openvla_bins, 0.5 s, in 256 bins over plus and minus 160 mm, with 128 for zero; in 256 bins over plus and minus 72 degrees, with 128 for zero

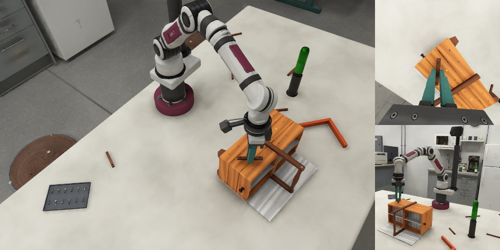R 186 94 864, 6 63 77, 4 -77 63, 9. Camera 921, -6 -63 -78

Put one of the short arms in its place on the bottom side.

129 132 132 128 128 128 16
